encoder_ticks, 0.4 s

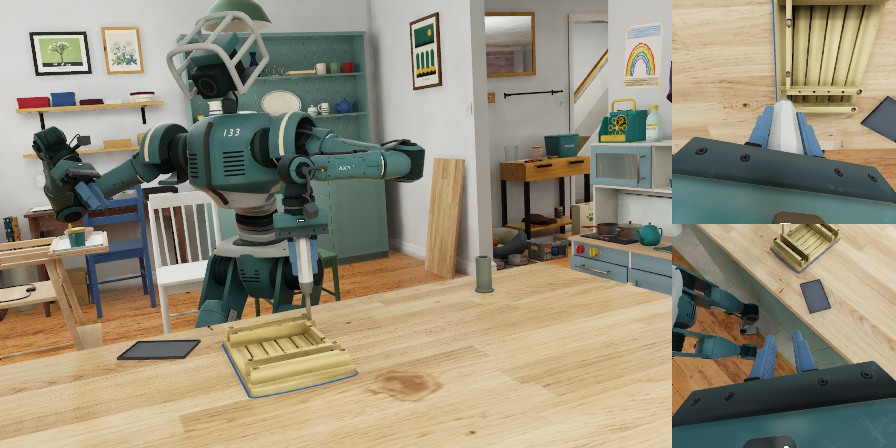R joints 46 52 -20 120 106 -96 135, 375 -174 303, 0 64 -77, 97 17 15, 24. L joints 42 77 -44 116 81 -93 -115, 372 373 155, 0 0 -100, 50 -86 0, 30. Torso joints 386. Base. Camera 1464 946 447, -90 -41 -16, -40 91 -8
2567,2642,1815,3414,3249,954,3588,24,2529,2926,1545,3371,2972,985,740,30,386,0,0,2048

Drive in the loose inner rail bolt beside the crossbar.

2568,2641,1814,3413,3249,954,3589,24,2498,2926,1580,3373,2972,984,737,0,386,0,0,2048
